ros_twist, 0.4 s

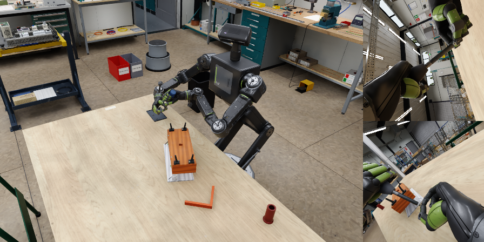R 431 -159 116, -17 96 -23, 98 18 0, 0, tips 18 39 106, 19 52 108, 7 44 67, -10 41 60, -22 40 54. L 474 -86 226, 93 32 -21, -37 88 -30, 0, tips 16 -43 124, 17 -53 123, 6 -42 78, -10 -38 75, -23 -36 72. Base. Camera 1193 1204 1103, -45 -69 -56, -84 54 2

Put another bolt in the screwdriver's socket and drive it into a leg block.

right_twist: {linear: {x: 0.000, y: 0.004, z: 0.009}, angular: {x: 0.00, y: 0.00, z: 0.00}}
right_gripper: {position: 0.000}
right_thumb: {thumb_x: 0.000, thumb_y: 0.000, thumb_z: 0.000}
right_index: {index_x: 0.000, index_y: 0.000, index_z: 0.000}
right_middle: {middle_x: -0.002, middle_y: 0.002, middle_z: 0.002}
right_ring: {ring_x: 0.000, ring_y: 0.000, ring_z: 0.000}
right_little: {little_x: 0.001, little_y: -0.001, little_z: 0.004}
left_twist: {linear: {x: 0.000, y: 0.000, z: 0.000}, angular: {x: 0.00, y: 0.00, z: 0.00}}
left_gripper: {position: 0.000}
left_thumb: {thumb_x: 0.000, thumb_y: 0.000, thumb_z: 0.000}
left_index: {index_x: 0.000, index_y: 0.000, index_z: 0.000}
left_middle: {middle_x: 0.000, middle_y: 0.000, middle_z: 0.000}
left_ring: {ring_x: 0.000, ring_y: 0.000, ring_z: 0.000}
left_little: {little_x: 0.000, little_y: 0.000, little_z: 0.000}
cmd_vel: {linear: {x: 0.000, y: 0.000}, angular: {z: 0.000}}
